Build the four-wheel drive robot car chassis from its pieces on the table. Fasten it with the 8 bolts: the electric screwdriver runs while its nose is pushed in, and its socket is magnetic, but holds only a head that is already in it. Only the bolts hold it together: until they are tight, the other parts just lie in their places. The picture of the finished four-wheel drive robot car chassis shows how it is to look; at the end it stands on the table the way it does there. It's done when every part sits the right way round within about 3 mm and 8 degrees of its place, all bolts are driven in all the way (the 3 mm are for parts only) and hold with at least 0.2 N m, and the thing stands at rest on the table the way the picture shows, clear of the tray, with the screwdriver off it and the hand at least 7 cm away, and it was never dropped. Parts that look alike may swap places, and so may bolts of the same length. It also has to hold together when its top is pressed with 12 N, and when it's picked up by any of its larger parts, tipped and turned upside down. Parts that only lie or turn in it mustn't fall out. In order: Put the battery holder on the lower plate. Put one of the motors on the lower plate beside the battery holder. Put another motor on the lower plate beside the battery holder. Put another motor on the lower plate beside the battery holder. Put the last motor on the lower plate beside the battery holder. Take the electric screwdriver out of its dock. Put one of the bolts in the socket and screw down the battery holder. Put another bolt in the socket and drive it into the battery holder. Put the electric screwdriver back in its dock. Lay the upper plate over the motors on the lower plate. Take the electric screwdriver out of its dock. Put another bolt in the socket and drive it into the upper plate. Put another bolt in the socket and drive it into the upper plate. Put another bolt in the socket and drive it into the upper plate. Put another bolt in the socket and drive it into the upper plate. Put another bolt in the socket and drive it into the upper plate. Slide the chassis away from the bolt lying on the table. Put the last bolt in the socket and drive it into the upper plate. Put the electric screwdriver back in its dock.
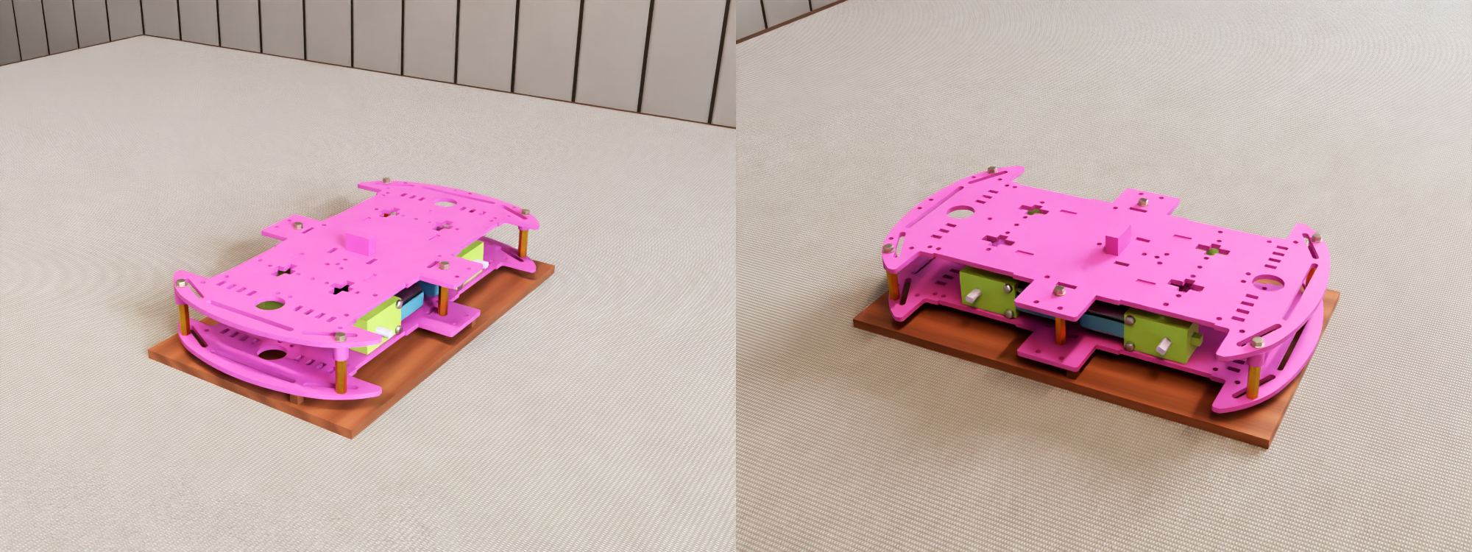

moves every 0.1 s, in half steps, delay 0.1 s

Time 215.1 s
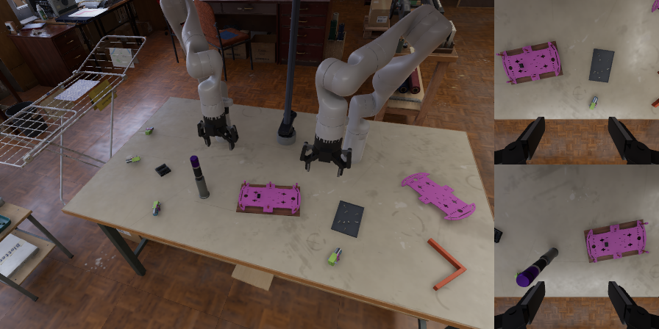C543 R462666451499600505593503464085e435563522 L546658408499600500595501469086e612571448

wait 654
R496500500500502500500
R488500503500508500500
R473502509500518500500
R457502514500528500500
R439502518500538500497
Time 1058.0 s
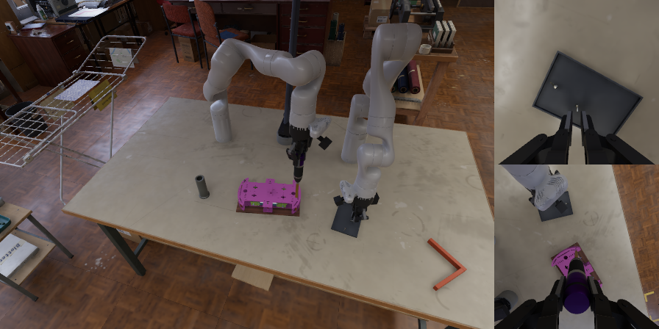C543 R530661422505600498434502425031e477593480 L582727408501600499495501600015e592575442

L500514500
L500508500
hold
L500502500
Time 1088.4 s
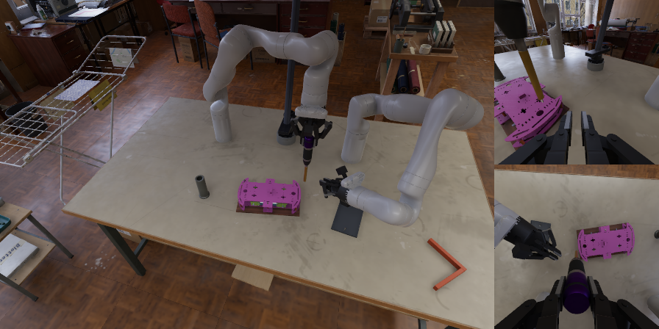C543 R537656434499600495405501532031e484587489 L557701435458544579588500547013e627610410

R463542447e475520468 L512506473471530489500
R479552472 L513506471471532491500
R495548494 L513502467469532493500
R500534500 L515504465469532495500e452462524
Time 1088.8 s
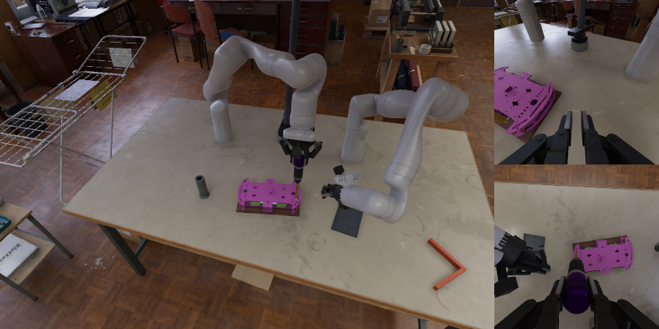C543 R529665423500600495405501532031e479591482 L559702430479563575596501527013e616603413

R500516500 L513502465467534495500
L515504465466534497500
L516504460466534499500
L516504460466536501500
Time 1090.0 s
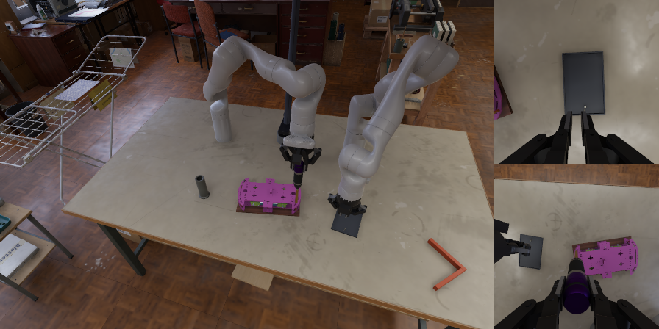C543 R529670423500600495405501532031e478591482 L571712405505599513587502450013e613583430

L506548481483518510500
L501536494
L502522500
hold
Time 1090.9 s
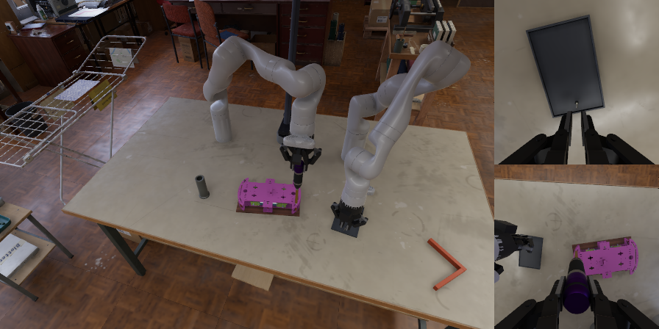C543 R529670423500600495405501532031e478591482 L572723401499600500579501438013e618587427

hold
hold
hold
L500500500500502500500
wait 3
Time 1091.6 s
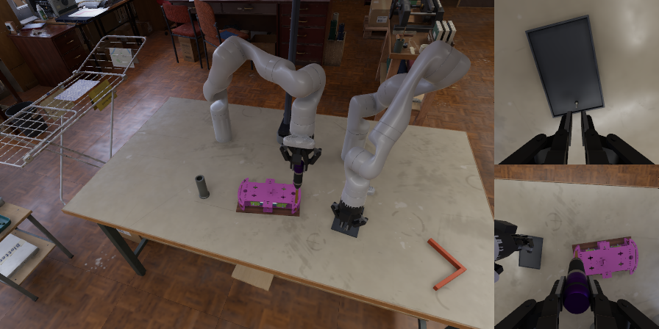C543 R529670423500600495405501532031e478591482 L572723401499600500578501438013e618587427

hold
hold
hold
hold
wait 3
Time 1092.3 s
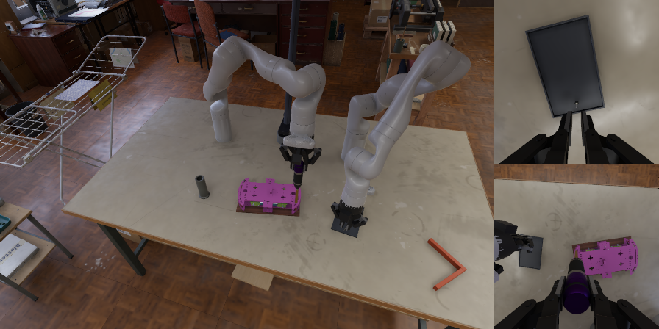C543 R529670423500600495405501532031e478591482 L572723401499600500578501438013e618587427

hold
hold
hold
hold
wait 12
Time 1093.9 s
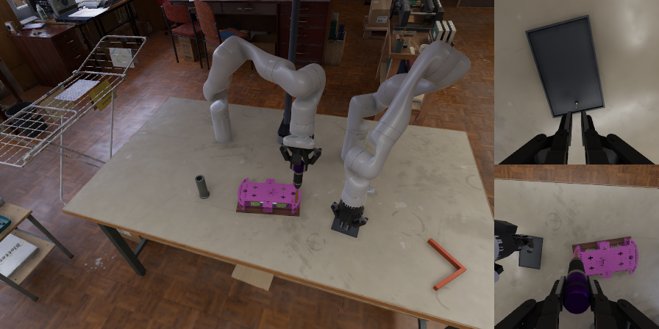C543 R529670423500600495405501532031e478591482 L572723401499600500578501438013e618587427

hold
hold
hold
hold
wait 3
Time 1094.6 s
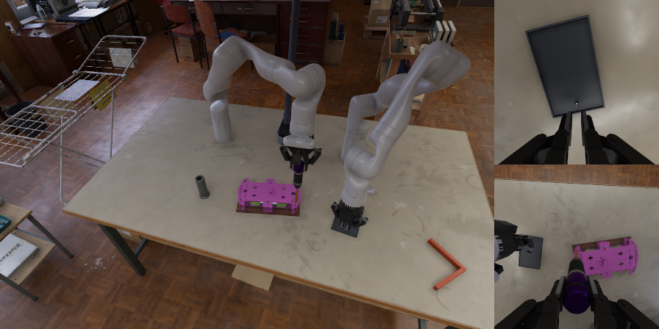C543 R529670423500600495405501532031e478591482 L572723401499600500578501438013e618587427

hold
hold
hold
hold
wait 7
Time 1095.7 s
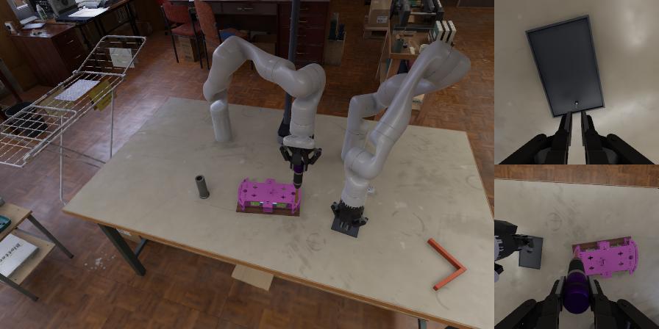C543 R529670423500600495405501532031e478591482 L572723401499600500578501438013e618587427

hold
hold
hold
hold
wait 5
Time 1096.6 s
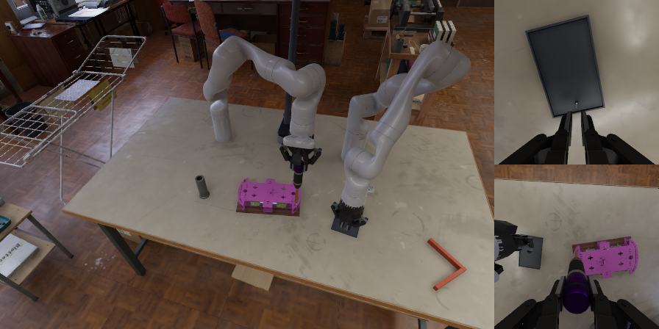C543 R529670423500600495405501532031e478591482 L572723401499600500578501438013e618587427

hold
hold
hold
hold
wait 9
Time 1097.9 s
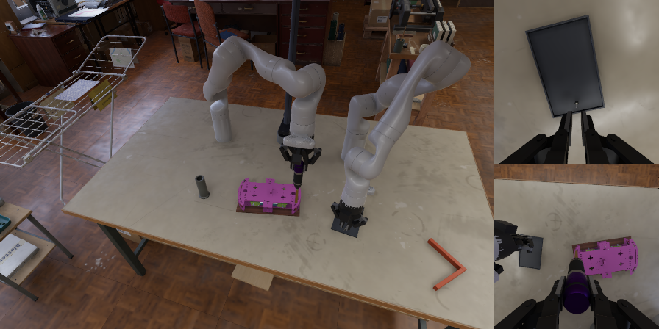C543 R529670423500600495405501532031e478591482 L572723401499600500578501438013e618587427

hold
hold
hold
hold
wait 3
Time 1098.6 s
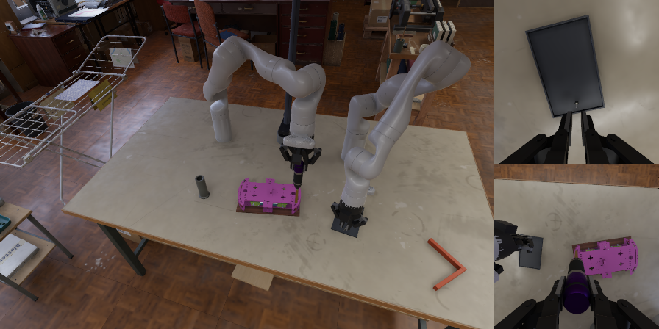C543 R529670423500600495405501532031e478591482 L572723401499600500578501438013e618587427

hold
hold
hold
hold
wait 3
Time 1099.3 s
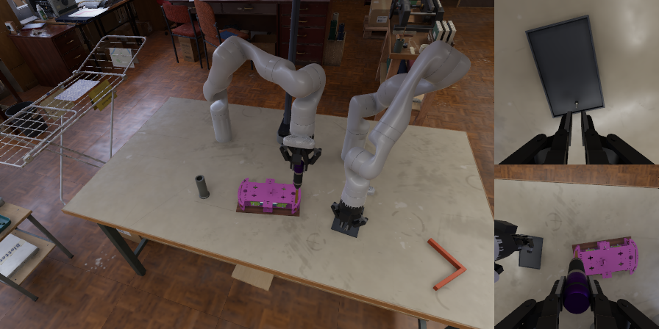C543 R529670423500600495405501532031e478591482 L572723401499600500578501438013e618587427

hold
hold
hold
hold
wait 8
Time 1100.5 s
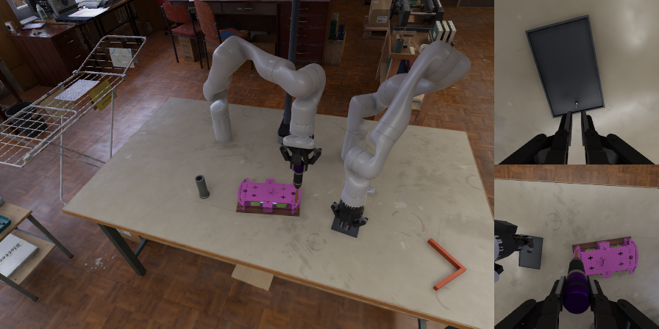C543 R529670423500600495405501532031e478591482 L572723401499600500578501438013e618587427

hold
hold
hold
hold
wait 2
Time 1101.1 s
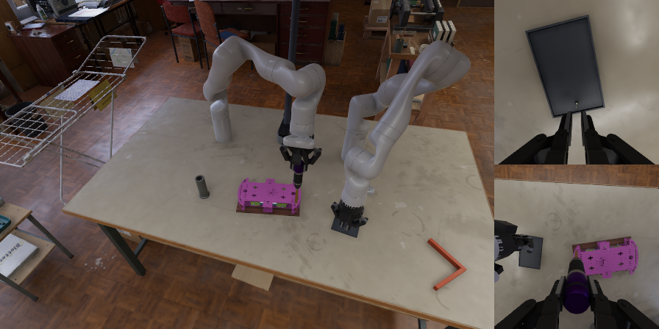C543 R529670423500600495405501532031e478591482 L572723401499600500578501438013e618587427

hold
hold
hold
hold
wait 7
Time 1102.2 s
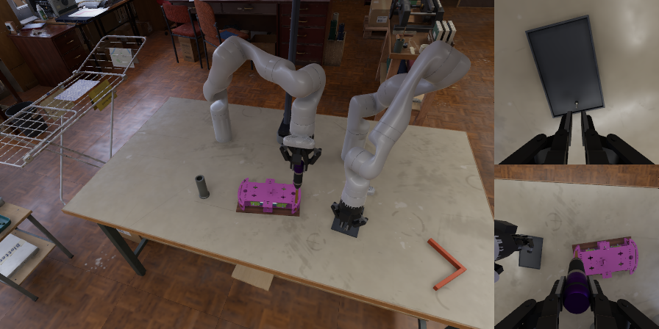C543 R529670423500600495405501532031e478591482 L572723401499600500578501438013e618587427

hold
hold
hold
hold
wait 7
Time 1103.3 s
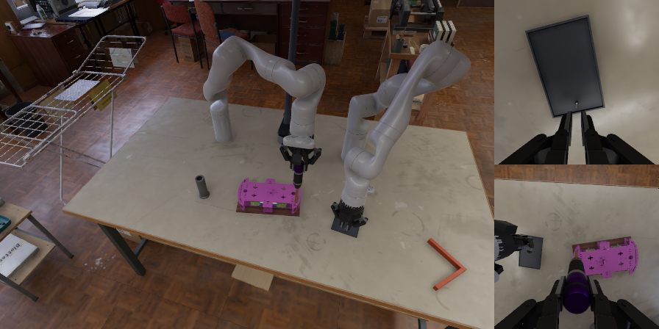C543 R529670423500600495405501532031e478591482 L572723401499600500578501438013e618587427

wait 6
R500500500 L502498502500500500503
R502504502 L509496507500500500503
R502508502 L511498513500500500497
R502510500 L511510513
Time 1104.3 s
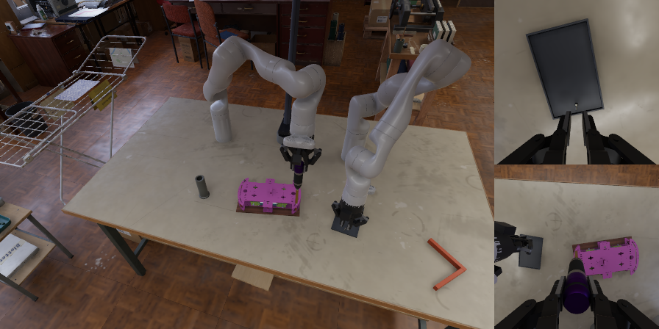C543 R529671423500600495405501532031e478591482 L573723402499600500578501438016e619586428

R500510500 L507520507
L504526504
R500502500 L500524502
L500522500
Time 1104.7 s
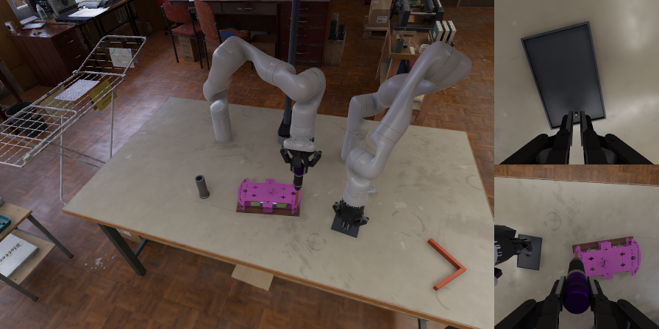C543 R529673423499600495405501532031e478592482 L575727404499600501578501438010e619587427

L498516500
L500508500
hold
hold
L500500500500500500490
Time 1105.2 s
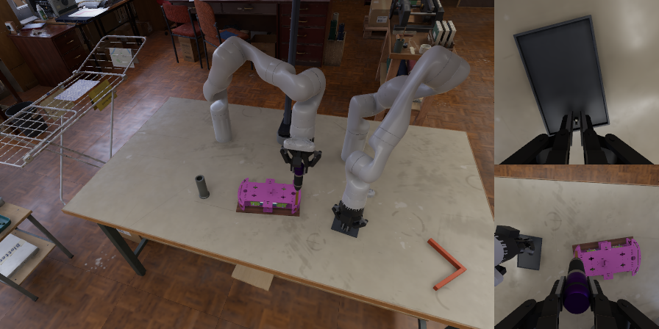C543 R529673423500600495405501532031e478592481 L575729404499600501578501438010e617589425

hold
hold
hold
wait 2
L502498504
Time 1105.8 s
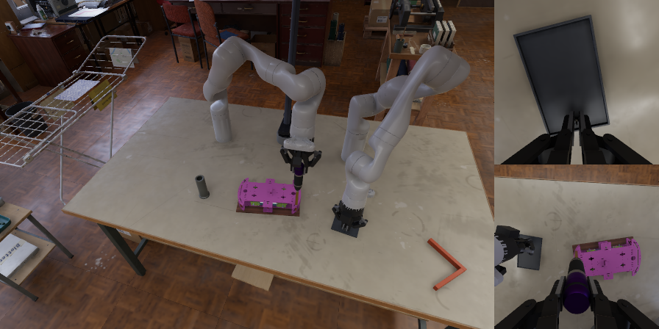C543 R529673423500600495405501532031e478592481 L575729404499600501578501438006e617589425

L505494512
L506494518
L506500520
L505504516
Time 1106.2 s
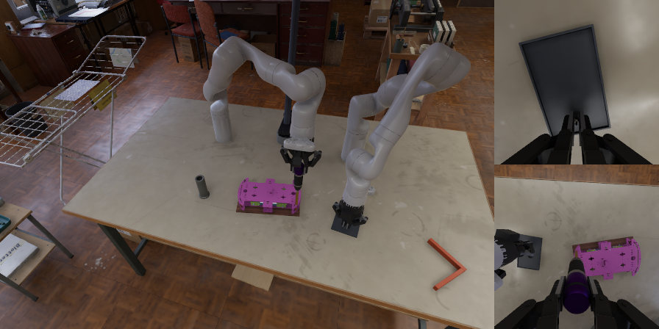C543 R529673423500600495405501532031e478592481 L575729406499600500578501438006e618587426

L503504510
L500502502500500500514
L500500500500500500505
hold
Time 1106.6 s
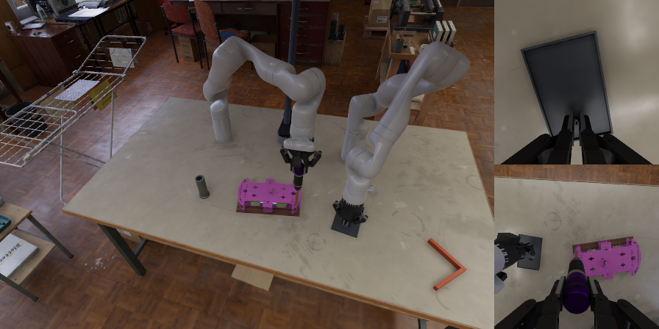C543 R529673423500600495405501532031e478592481 L576729408499600500578501438008e618587427

hold
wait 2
L500496500
L500490500
L498480496
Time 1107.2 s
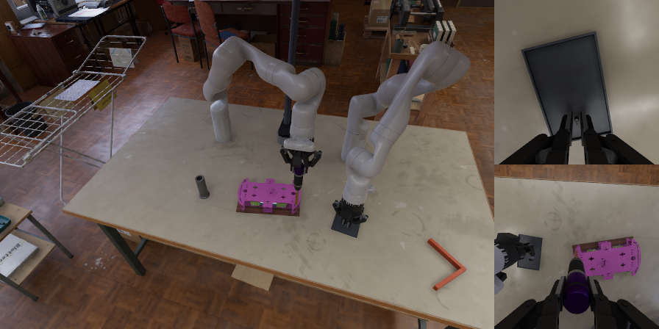C543 R529673423500600495405501532031e478592481 L576729408499600500578501438011e618587427

L491474489
L489474485
L491482487
L493490491
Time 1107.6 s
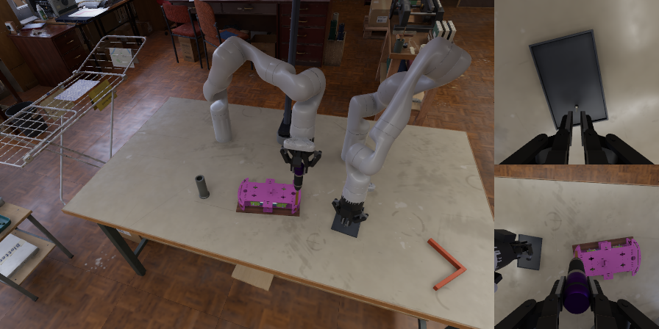C543 R529673423500600495405501532031e478592481 L574724406499600500578501438011e619585429

hold
hold
hold
hold
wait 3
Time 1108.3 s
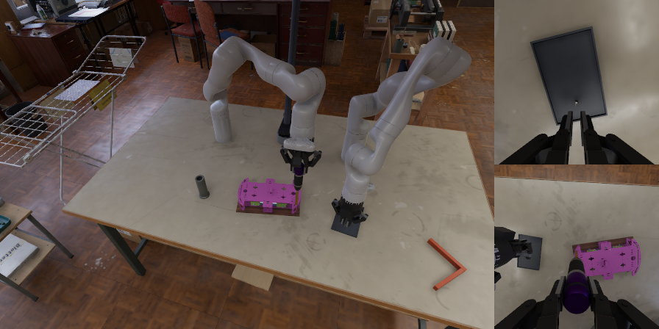C543 R529673423500600495405501532031e478592481 L574723405499600500578501438011e619585429

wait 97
L500502500
R500502500 L500508500
R500508500 L500514500500500500503
R500510502 L500520500500502500503
R500512502 L500524500500502500503
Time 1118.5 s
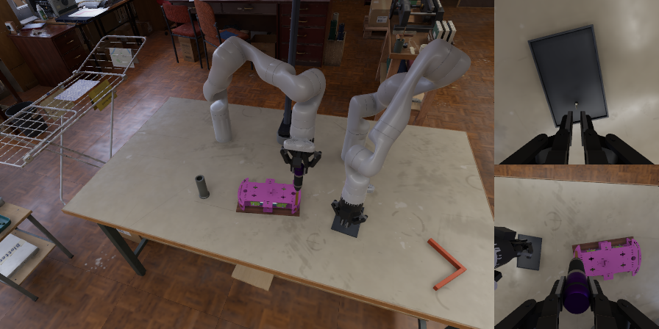C543 R529674423499600495405501532031e478592481 L574725405499600500578501438014e618586428

R500514500 L498522502500502500495
R500514500 L498516500
R500514500 L500510500
hold
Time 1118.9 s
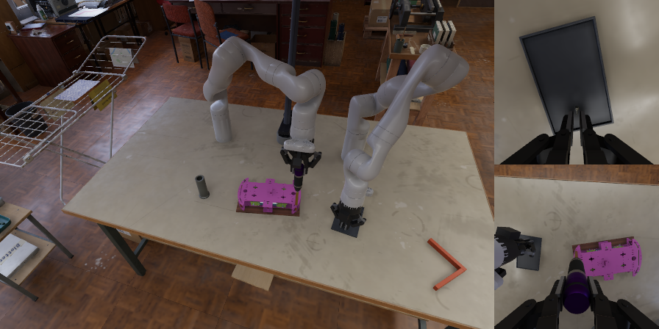C543 R529674423499600495405501532031e478592481 L573729405499600500577501437009e617588426

R500512500 L500502500
hold
hold
R500514500 L500504500500500500495
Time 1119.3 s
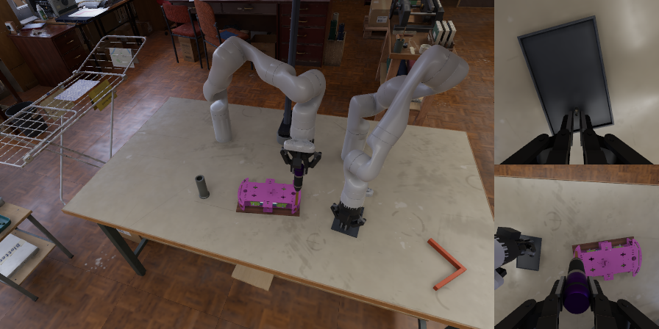C543 R529674423499600495405501532031e478592481 L574730405499600500577501437009e617588425

hold
hold
hold
hold
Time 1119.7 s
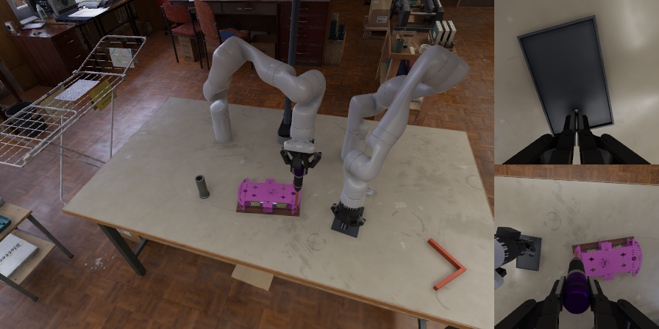C543 R529674423499600495405501532031e478592481 L574730405499600500577501437002e617589425

hold
L500500500
L500490500
R500512500 L500476500
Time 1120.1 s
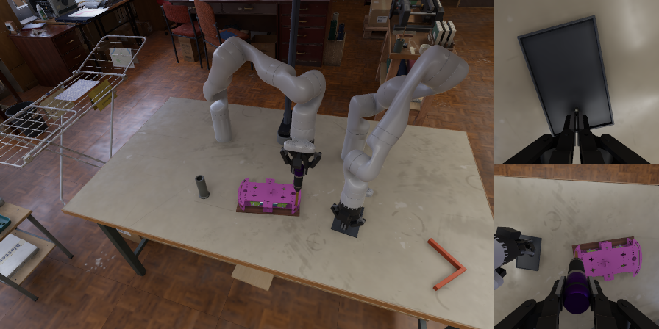C543 R529675423499600495405501532031e478592481 L574729405499600501577501437002e617589425

L500468500
L500472500
R500512500 L500484500
L500494500
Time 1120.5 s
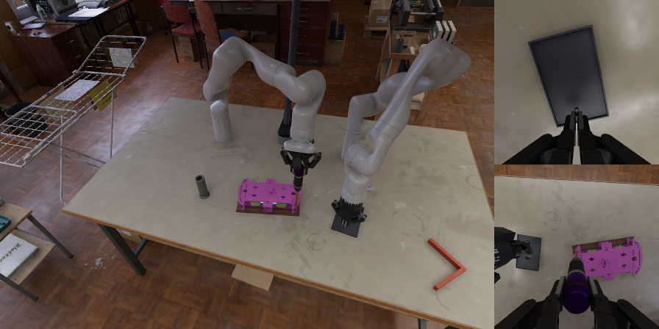C543 R529675423499600495405501532031e478592481 L573724405499600500577501437002e618586428

R500512500
hold
R500512500
hold
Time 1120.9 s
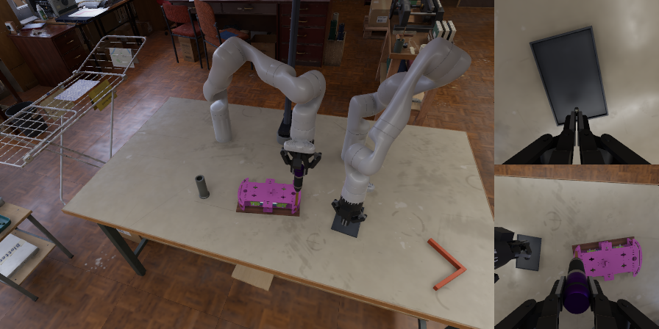C543 R529675423499600495405501532031e478592481 L573723405499600500577501437002e619585429

R500512500
hold
R500512500
hold
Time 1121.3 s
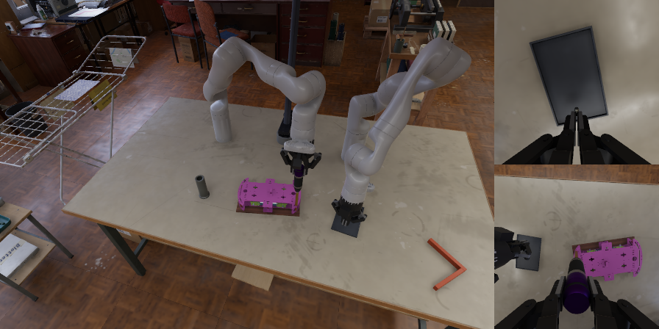C543 R529675423499600495405501532031e478592481 L573723405499600500577501437002e619585429

R500512500
hold
R500512500
hold
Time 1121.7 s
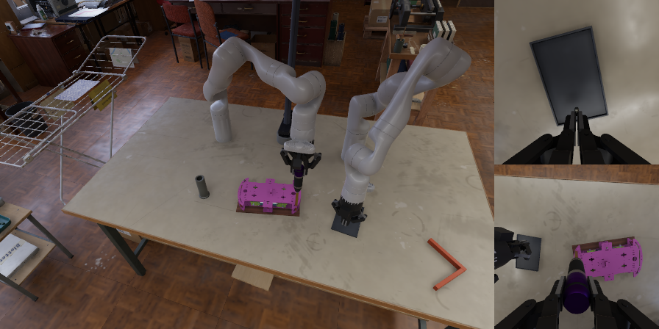C543 R529675423499600495405501532031e478592481 L573723405499600500577501437002e619585429

hold
hold
R500508500
R500504500500498498500
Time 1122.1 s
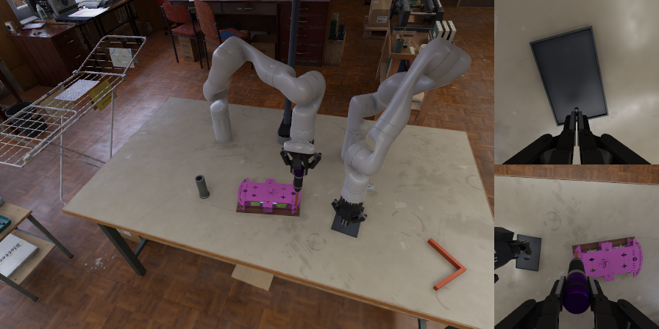C543 R529675423499600495405501532031e478592481 L573723405499600500577501437002e619585429

R500502500500494498500
R500502500500492500500
R502502500500494500500
R500500500
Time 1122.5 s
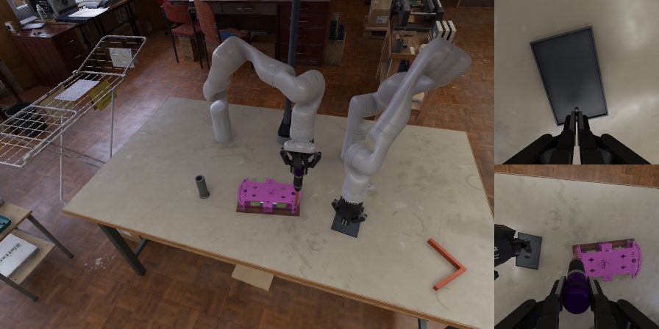C543 R529675423500600495404501528031e478592481 L573723405499600500577501437002e619585429

R500498500
R500494502
R500490502
R500486500
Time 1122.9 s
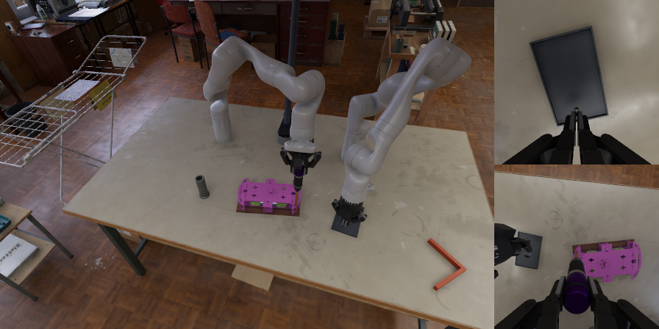C543 R529675423500600495404501527031e478592481 L573723405499600500577501437002e619585429

hold
hold
R500502502
hold
